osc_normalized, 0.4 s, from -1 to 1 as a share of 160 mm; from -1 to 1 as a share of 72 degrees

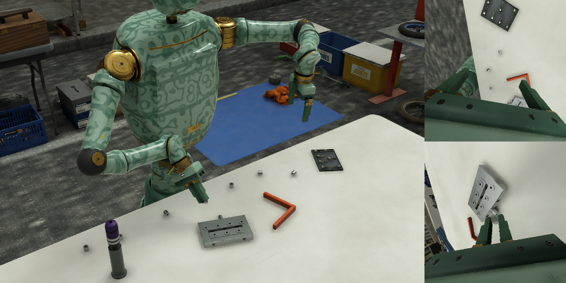R 348 -143 81, 62 11 -78, -72 -31 -62, 15. L 410 271 292, -8 0 -100, 90 -44 -7, 110. Base. Camera 1321 -991 1132, -62 57 -54, 68 73 -1

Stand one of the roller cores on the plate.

[0.175, -0.126, -0.014, -0.406, -0.058, 0.232, 1.00, 0.000, 0.000, 0.000, 0.000, 0.000, 0.000, -1.00, 0.000, 0.000, 0.000]
